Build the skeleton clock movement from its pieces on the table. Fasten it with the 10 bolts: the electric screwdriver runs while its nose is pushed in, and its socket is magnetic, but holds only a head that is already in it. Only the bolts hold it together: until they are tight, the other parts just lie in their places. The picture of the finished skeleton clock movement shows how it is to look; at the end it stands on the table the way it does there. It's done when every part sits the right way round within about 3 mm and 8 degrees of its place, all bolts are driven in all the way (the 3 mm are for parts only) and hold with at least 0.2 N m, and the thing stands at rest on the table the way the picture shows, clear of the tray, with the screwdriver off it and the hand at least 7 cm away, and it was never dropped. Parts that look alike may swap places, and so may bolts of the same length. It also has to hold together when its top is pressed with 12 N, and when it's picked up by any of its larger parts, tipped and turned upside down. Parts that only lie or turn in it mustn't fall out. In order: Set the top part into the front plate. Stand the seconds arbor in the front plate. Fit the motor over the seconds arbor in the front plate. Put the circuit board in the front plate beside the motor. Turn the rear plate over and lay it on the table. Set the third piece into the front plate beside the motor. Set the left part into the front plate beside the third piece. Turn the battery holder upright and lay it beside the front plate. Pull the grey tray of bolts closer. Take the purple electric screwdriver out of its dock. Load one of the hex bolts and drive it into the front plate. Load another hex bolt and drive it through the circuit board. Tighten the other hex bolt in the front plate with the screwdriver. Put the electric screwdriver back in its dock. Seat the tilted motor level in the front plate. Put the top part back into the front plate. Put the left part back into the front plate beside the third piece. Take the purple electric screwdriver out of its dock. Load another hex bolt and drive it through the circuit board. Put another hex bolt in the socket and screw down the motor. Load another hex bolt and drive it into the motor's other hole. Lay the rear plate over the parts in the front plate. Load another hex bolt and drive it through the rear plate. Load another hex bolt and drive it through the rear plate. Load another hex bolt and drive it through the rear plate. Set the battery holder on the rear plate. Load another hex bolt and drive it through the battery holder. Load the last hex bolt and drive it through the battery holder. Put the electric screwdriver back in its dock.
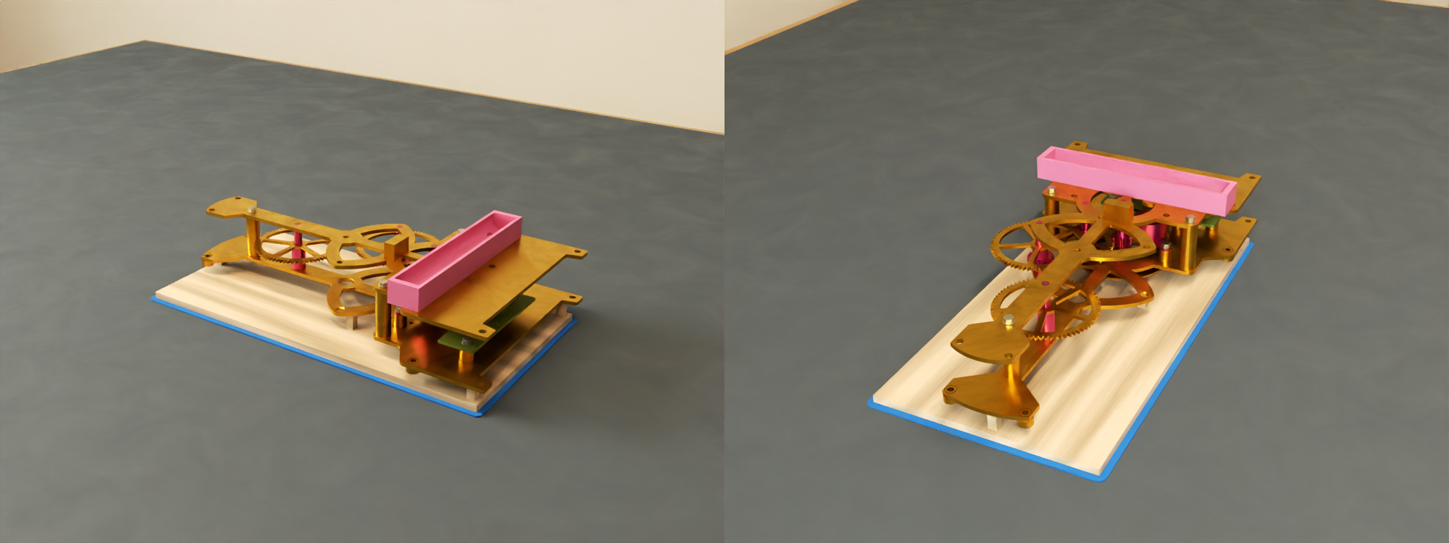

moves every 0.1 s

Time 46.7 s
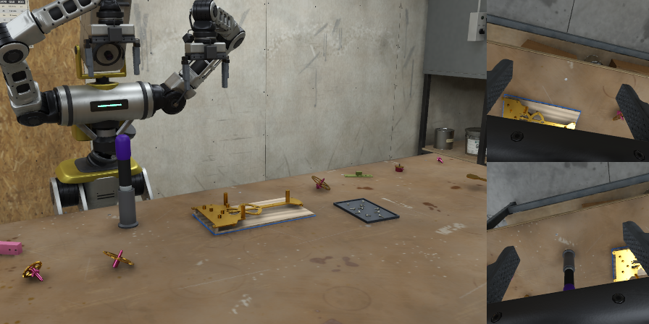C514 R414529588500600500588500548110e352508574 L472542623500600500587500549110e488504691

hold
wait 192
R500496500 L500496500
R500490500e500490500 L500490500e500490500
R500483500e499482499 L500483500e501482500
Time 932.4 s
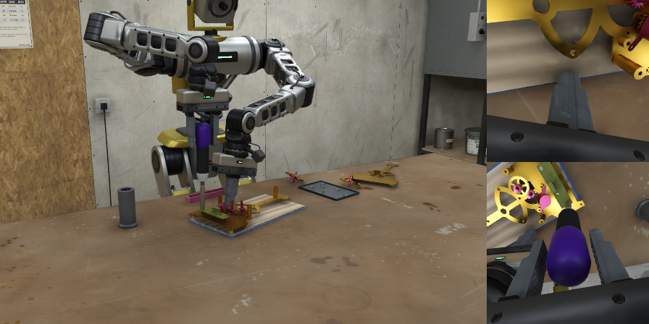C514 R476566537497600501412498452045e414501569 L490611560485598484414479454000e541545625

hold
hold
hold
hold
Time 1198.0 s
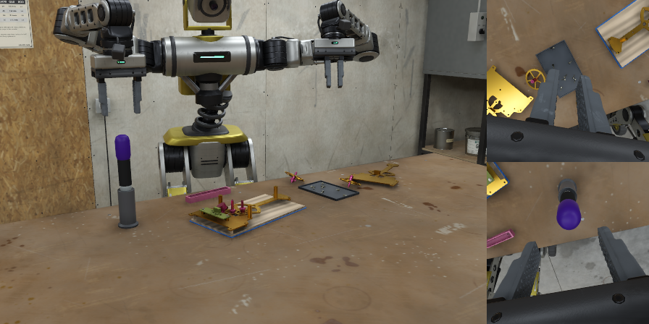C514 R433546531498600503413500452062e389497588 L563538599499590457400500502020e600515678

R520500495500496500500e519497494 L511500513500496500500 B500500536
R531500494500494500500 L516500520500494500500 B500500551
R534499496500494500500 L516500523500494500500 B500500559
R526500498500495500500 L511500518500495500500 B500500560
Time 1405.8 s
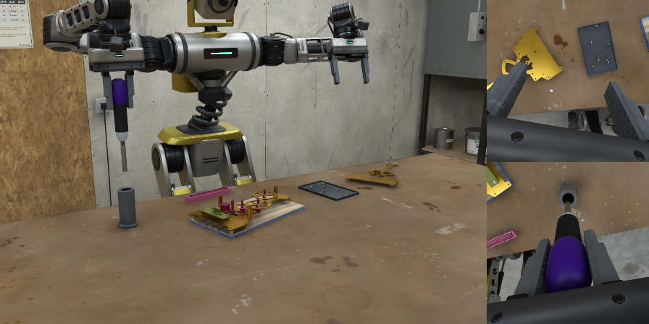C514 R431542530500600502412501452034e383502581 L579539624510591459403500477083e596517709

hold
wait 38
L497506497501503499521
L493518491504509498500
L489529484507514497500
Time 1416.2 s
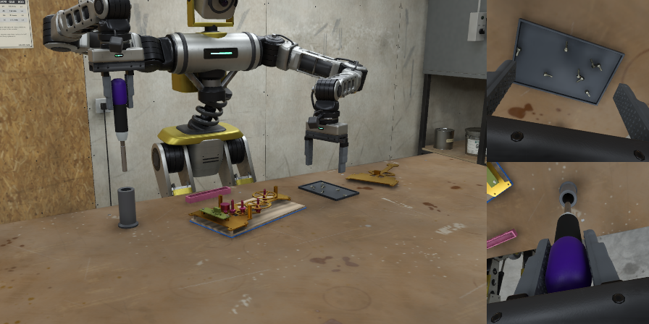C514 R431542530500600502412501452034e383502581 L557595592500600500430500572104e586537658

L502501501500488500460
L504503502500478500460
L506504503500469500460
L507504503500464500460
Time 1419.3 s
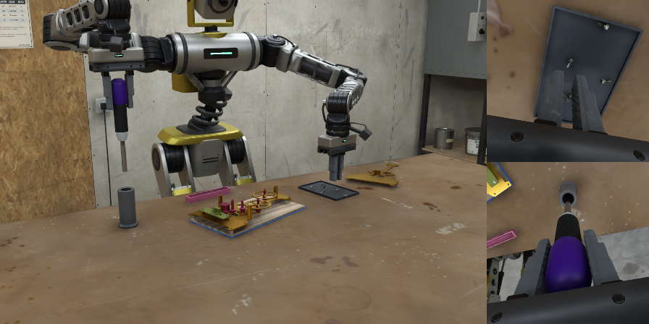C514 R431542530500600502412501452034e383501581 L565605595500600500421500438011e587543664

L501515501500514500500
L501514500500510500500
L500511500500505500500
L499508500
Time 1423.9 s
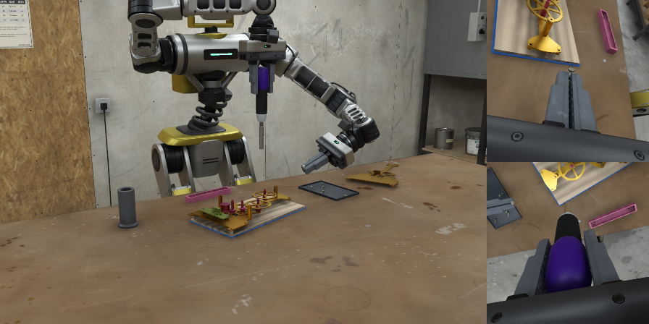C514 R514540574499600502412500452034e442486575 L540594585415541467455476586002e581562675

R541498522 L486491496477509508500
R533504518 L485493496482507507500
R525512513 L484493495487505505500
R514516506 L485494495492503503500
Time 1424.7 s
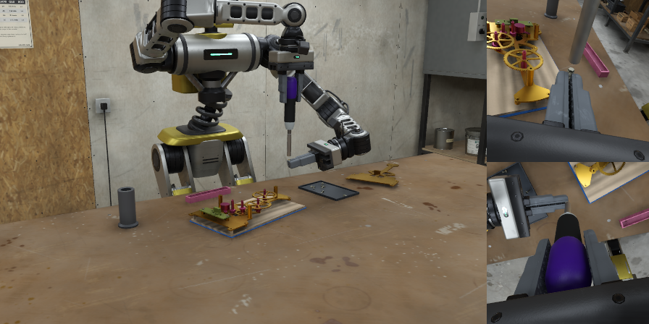C514 R531546582499600501412500452034e459490580 L531589582408521468467500594002e574568671

hold
L500499500
hold
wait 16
R500500501
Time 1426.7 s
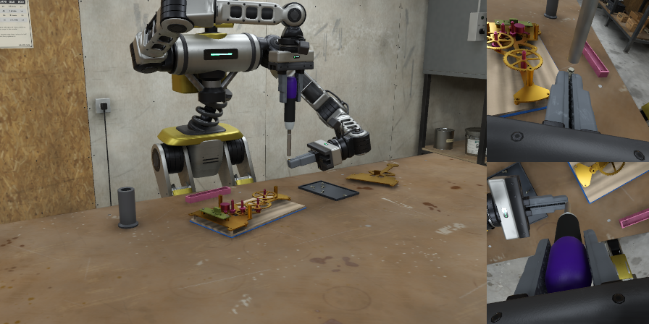C514 R531546582499600501412500452034e459490580 L531589582408521468467500594002e574568671

R501503501
R501507501 L500500501
R501509500
R500508500
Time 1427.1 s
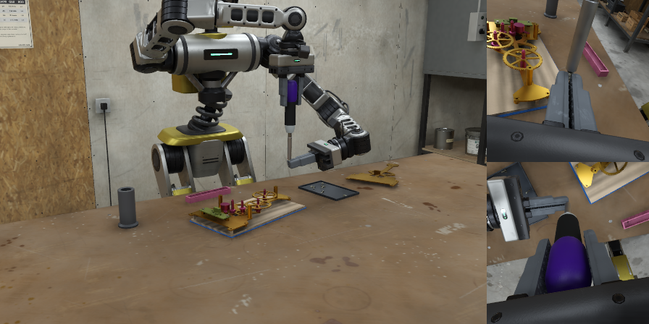C514 R531549582499600502412500452034e459491579 L531589583408521468467500594002e574568671

R500508500
R500509500 L500497499499501501500
R500508500 L499496499497500506500
L498496499496500512500
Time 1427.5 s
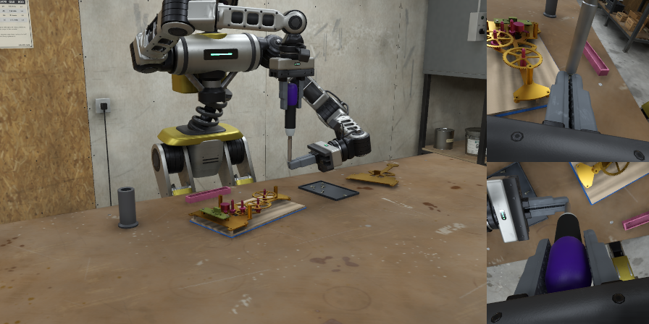C514 R531551582499600502412500452034e459492579 L531590583407521468468500595002e573569671

R501505501 L498496499495500514500
R503503501 L498496499495500513508
R501503502 L498497500497500509500
R499503502 L499497500
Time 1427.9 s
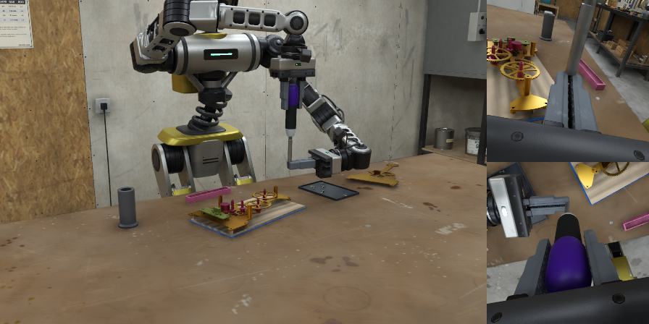C514 R532551582498600501412499452034e460492580 L530590583405501468468500595003e568572669

R497503500
R496503499
R497504498
R499504497 L500499500
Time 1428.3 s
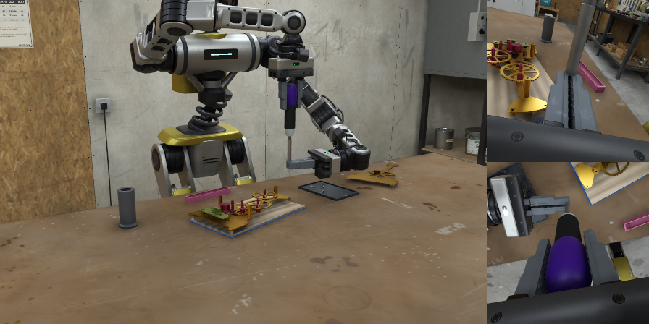C514 R531551582500600502412501452034e458492579 L530590582405501467467500595003e568573669

R501504498 L501498500
R502504499
hold
R500503501
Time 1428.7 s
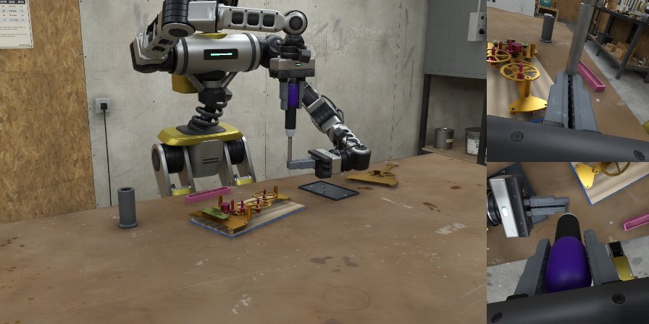C514 R532551582499600502412500452034e460492579 L530590582405501468468499595003e568572669

R499498501 L499498500
R499495502
R499496501 L500498500
hold
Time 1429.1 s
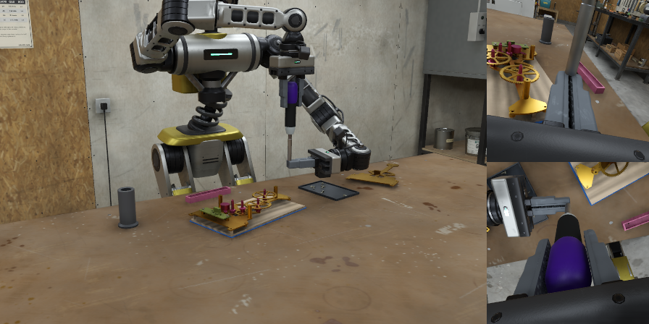C514 R531550582499600501412500452034e459491579 L530589582405500468468500595002e568573669

hold
R500500501
hold
hold
hold
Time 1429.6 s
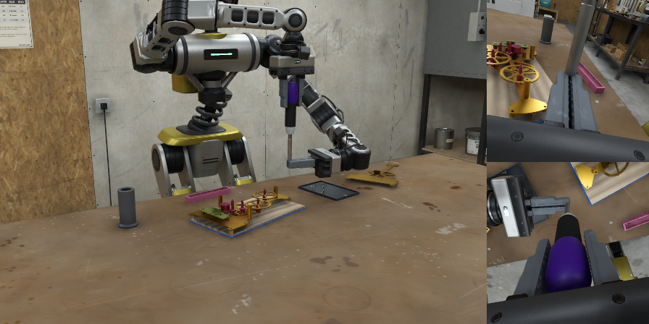C514 R531550582500600501412500452034e459491579 L530589582405500468468500595002e568573669

L500501500500500500518
hold
hold
hold
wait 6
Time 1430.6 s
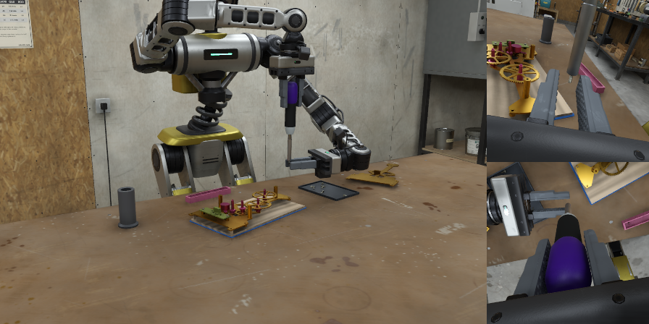C514 R531550582499600501412500452034e459491579 L530589582405500468468500595020e568573669

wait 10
R499497499 L503500502499500499497
R495491495 L516501506497500496500
R490486491 L525502510493501491497
R484489486 L519503510485502481500
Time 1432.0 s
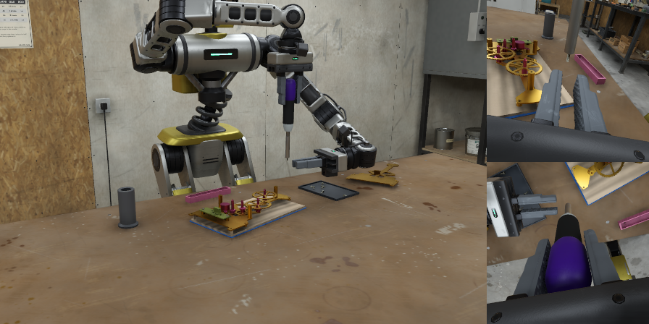C514 R529547580499600501412500452034e457490579 L536590585405505468468507595014e571571671

R480496481 L509506507479502473497
R476502477 L504507505477502470500
R473505475 L504506505476503470500
R473506475 L505506505477505469500
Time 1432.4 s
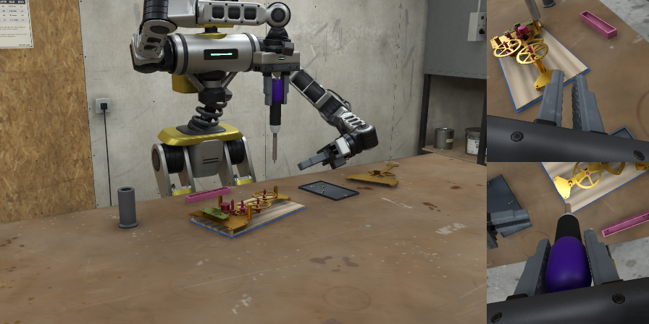C514 R519547571499600501412500452034e447491574 L539592587413533465484549586011e577568678

R473506475e476502493 L506505506478507469500
R473505475 L507505506480511469500
R474503475 L506505506483514469503
R474504473 L506505505484516468500
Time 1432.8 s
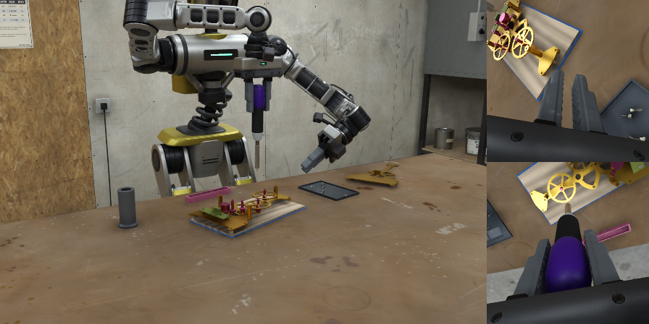C514 R508549559500600501412500452034e437492571 L542595590429560463525571566013e582563682

R474506473 L507505505485516468497
R474506474 L508505506486518469500
R473505474 L508505507488520469500
R473505474 L507504507492522470500
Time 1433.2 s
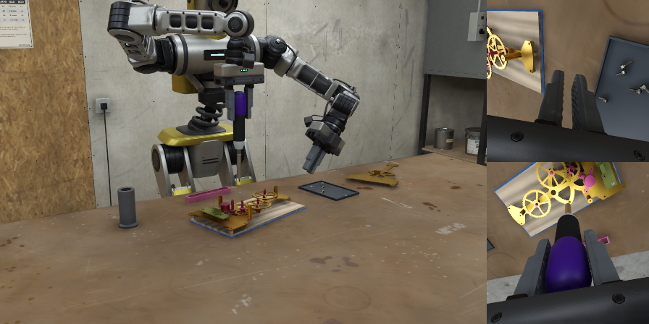C514 R496552548499600502412500452034e428495570 L545597592454581464572558538010e586558683

R474505475 L507504507496523470500
R477504478 L507504507497524470500
R480503481 L508503506498523472503
R483503484 L507503505498521475500
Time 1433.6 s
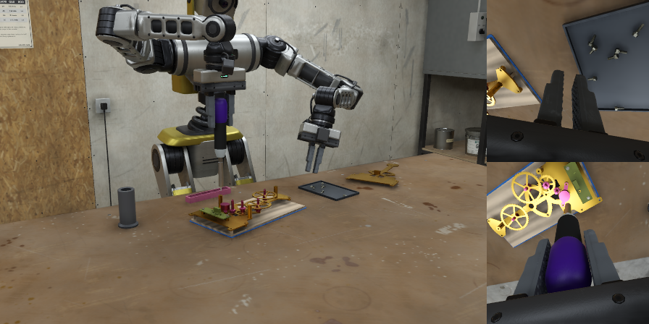C514 R486555538499600502412500452034e421498569 L548599595482594470598521505013e587554677

R487505488 L505505504498517480497
R492507492e496501500 L503511503499510488500
R496507496 L502514501500504495500
R499504499
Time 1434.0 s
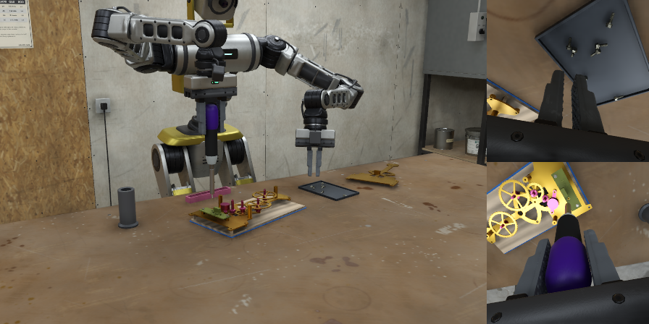C514 R482558534499600501412500452034e419499569 L550603596496596471599500487010e587553676

L500503500
R500499500 L500500500500500500500
L500500500500500500503
hold
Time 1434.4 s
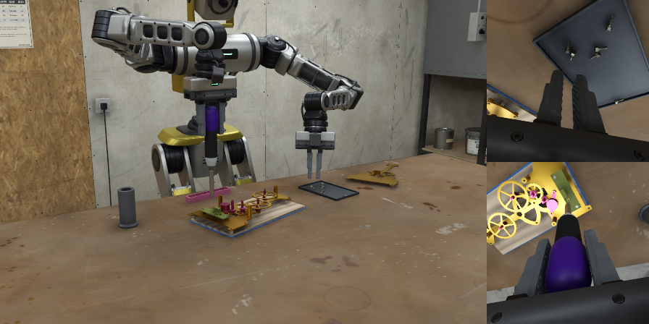C514 R482558534499600501412500452034e419499568 L550604596496596471599500487013e587553676

L500500500500500500497
L500500500500500500497
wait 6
L500500501500500500503
hold
hold
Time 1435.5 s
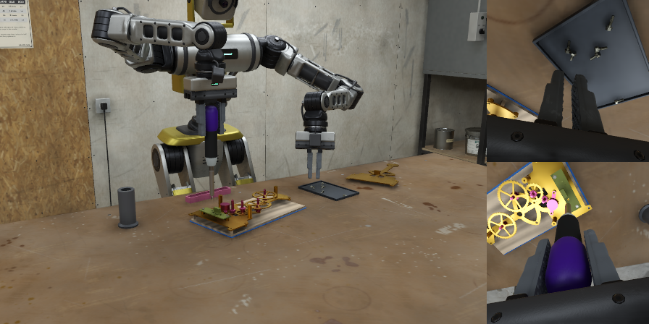C514 R482558534499600501412500452034e419499568 L550604596496596471599500487010e587553676

hold
L500499500500500500503
L500499500500500500503
L500500500500500500497
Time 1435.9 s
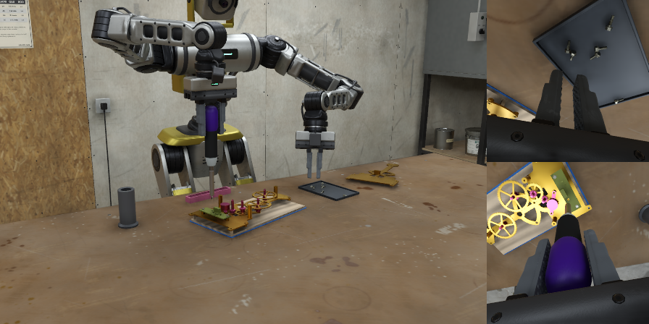C514 R482558534499600501412500452034e419499568 L550603596496596471599500487013e587553676

hold
L500500500
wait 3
L500500500500500500503
hold
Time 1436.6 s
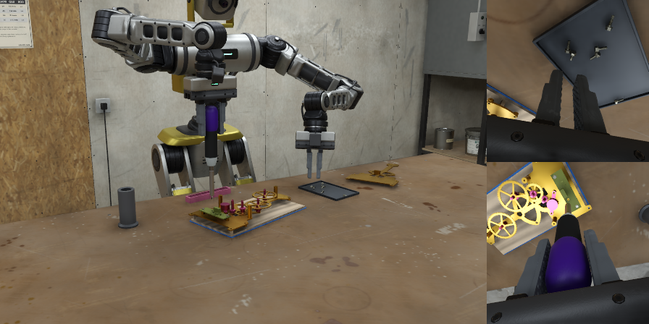C514 R482558534499600501412500452034e419499568 L550603596496596471599500487013e587553676

L500500500500500500497
hold
hold
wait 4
L500500500500500500503
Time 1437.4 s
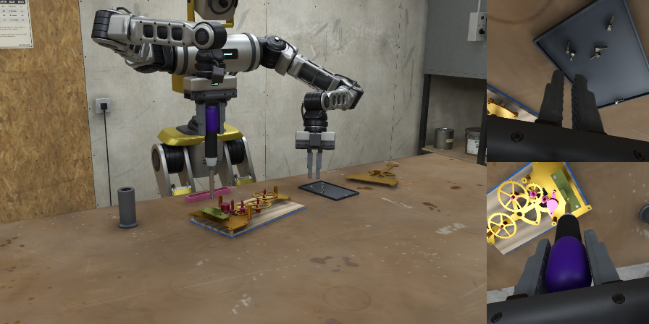C514 R482558534499600501412500452034e419499568 L550603596496596471599500487010e587553675

hold
L500500500500500500497
hold
hold
hold
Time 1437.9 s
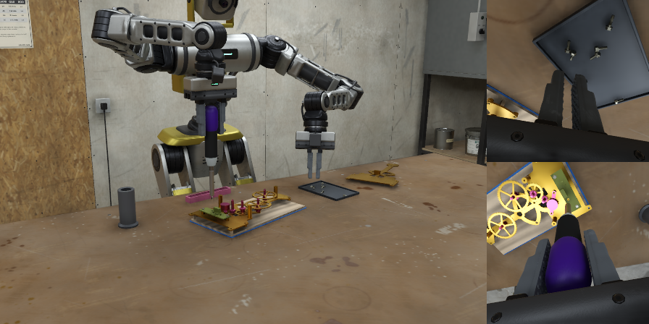C514 R482558534499600501412500452034e419499568 L550604596496596471599500487010e587553675

R500501500 L500502500500499500500
R500508500 L500510500500497500500
R500513499 L500516500500495500500
R500512499 L500516501
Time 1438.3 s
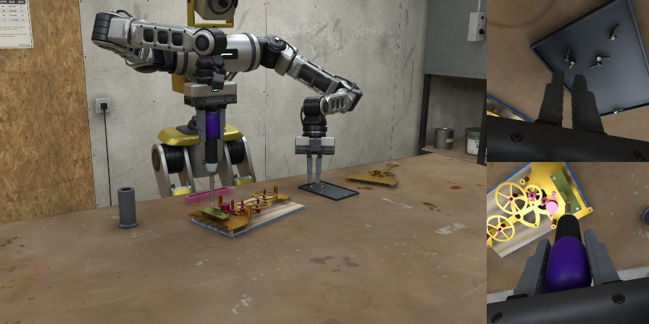C514 R482562533499600502412500452034e419501568 L550608596497596471600500492010e586555676

R500509500 L500512501
R500505500 L500508500499499500500
R500503500 L500506500
R500502500
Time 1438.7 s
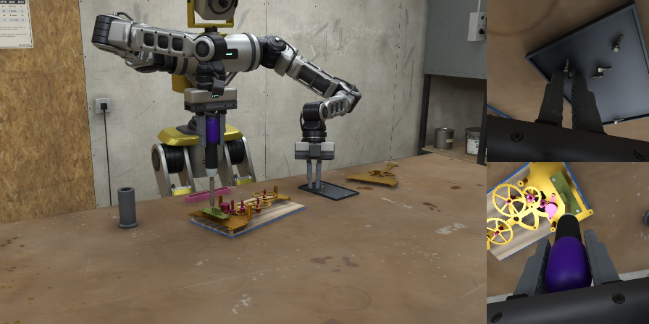C514 R482565533499600501412500452034e419502568 L550611596498595470600500493010e585556676

R500502500 L500501500500500500497
R500502500 L500501500501500500508
R500502500 L500501500500500500497
R500501500 L500501500500500500497
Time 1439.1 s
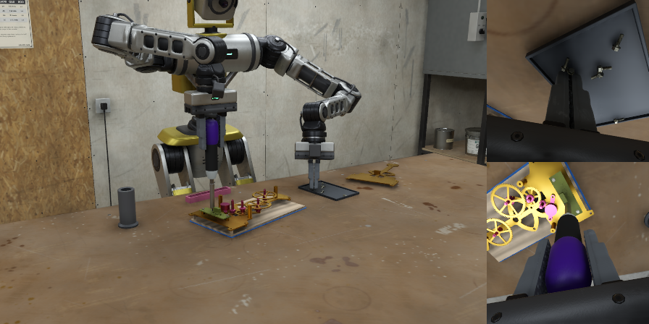C514 R482566533499600501412500452034e419503568 L550611596498595470600500493002e585556676

R500500500
hold
hold
hold
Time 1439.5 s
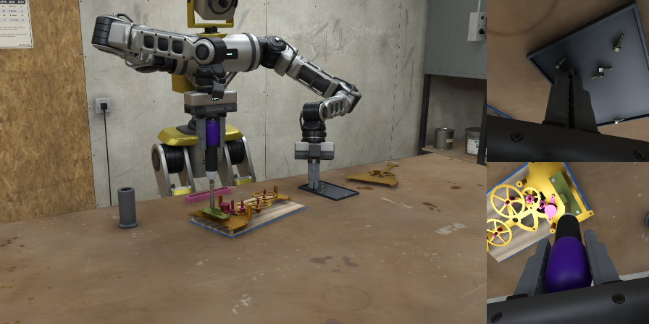C514 R482566533499600501412500452034e419503568 L550611596498596471600500493002e585556676

hold
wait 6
R501500500
R500501500
R500502500
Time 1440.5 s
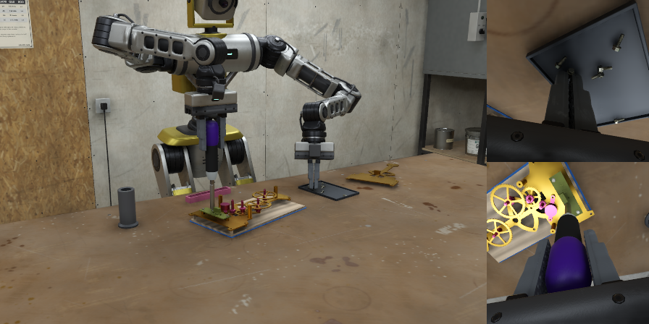C514 R482567533499600501412500452034e420503568 L550611596498596471600500493002e585556676

hold
R500501500
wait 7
R500503500
R500504500
R500504500
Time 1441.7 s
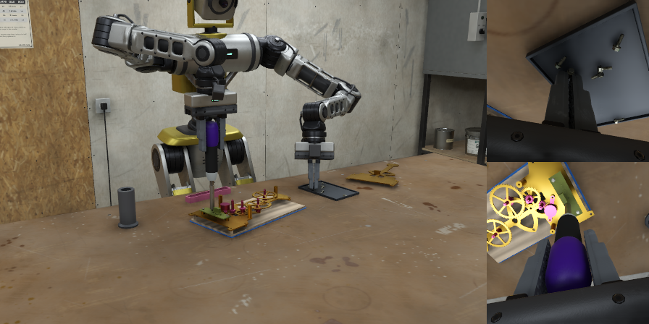C514 R482567533499600501412500452034e419503567 L550611596498596470600500493002e585556676

R500505500
hold
hold
R500504500
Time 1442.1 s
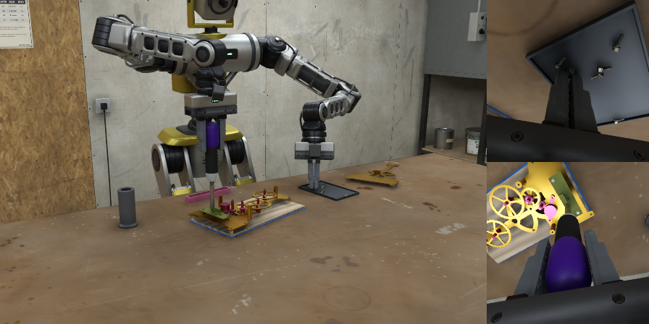C514 R482568533499600501412500452034e419504567 L550611596498596470600500493002e585556676

R500505500
hold
hold
hold
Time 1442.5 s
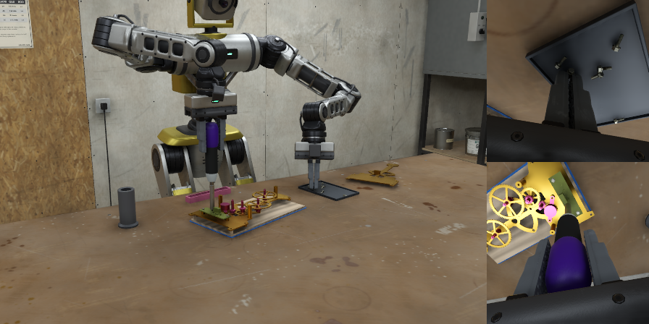C514 R482568533499600501412500452034e419504567 L550611596498595470600500493002e585556676

hold
hold
hold
hold
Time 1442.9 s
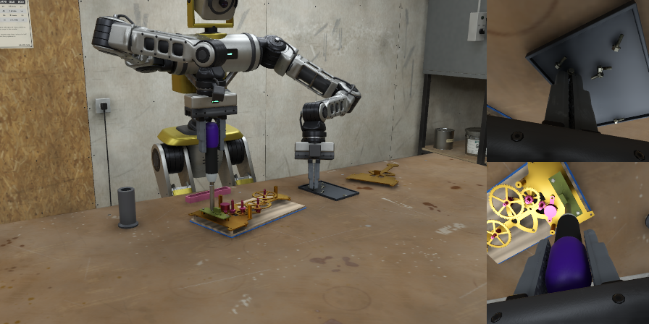C514 R482568533499600501412500452034e419504567 L550611596498596470600500493002e585556676

hold
hold
R500504500
hold
